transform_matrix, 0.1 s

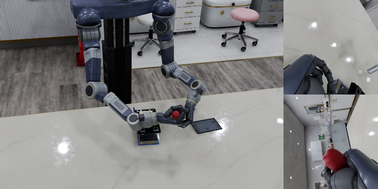R 636 65 305, -13 78 61, 81 45 -39, 0, tips 35 62 103, 20 36 71, 5 36 68, -9 32 63, -22 31 60. L 502 102 89, 2 -97 -25, -75 -18 64, 0, tips 18 -40 106, 20 -52 108, 6 -45 63, -10 -43 56, -22 -42 51. Base. Camera 1620 -558 1149, -76 32 -57, 38 93 2
right matrix: 0.577 0.806 -0.134 0.636 -0.442 0.446 0.779 0.065 0.687 -0.390 0.613 0.305; gripper: 0.000; thumb: 0.035 0.062 0.103; index: 0.020 0.036 0.071; middle: 0.005 0.036 0.068; ring: -0.009 0.032 0.063; little: -0.022 0.031 0.060
left matrix: 0.660 -0.751 0.018 0.502 -0.180 -0.181 -0.967 0.102 0.729 0.635 -0.254 0.089; gripper: 0.000; thumb: 0.018 -0.040 0.106; index: 0.020 -0.052 0.108; middle: 0.006 -0.045 0.063; ring: -0.010 -0.043 0.056; little: -0.022 -0.042 0.051
base: 0.000 0.000 0.000

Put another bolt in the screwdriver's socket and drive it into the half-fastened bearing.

right matrix: 0.604 0.795 -0.056 0.664 -0.473 0.414 0.778 0.067 0.642 -0.444 0.626 0.308; thumb: 0.034 0.065 0.102; index: 0.021 0.046 0.055; middle: 0.005 0.045 0.056; ring: -0.010 0.043 0.054; little: -0.023 0.042 0.048
left matrix: 0.659 -0.752 0.016 0.502 -0.181 -0.179 -0.967 0.102 0.730 0.634 -0.255 0.089; thumb: 0.018 -0.044 0.104; index: 0.021 -0.047 0.105; middle: 0.006 -0.045 0.064; ring: -0.010 -0.042 0.056; little: -0.021 -0.041 0.052
